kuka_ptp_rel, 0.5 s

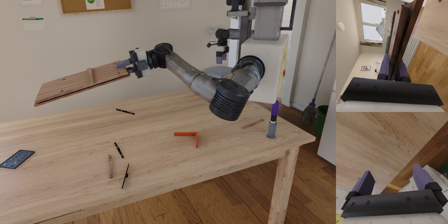R joints 136 88 -126 133 98 -97 45, 330 -401 291, 0 0 -100, 0 -100 0, 94. L joints 66 99 -46 126 30 -77 -18, 424 597 500, 71 68 -17, -13 -12 -98, 16. Torso joints 468. Base. Camera -167 1346 763, 43 -80 -43, -89 -45 -4

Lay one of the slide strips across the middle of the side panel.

R: PTP_REL {A1 0.05, A2 0.05, A3 0.04, A4 -0.13, A5 -0.02, A6 -0.14, A7 -0.16}
L: PTP_REL {A1 0.05, A2 -0.08, A3 -0.08, A4 0.07, A5 -0.16, A6 0.06, A7 0.64}
L: GRIP(0.4)
SET_base({forward -37.9, left 34.0, turn_left 11.84})
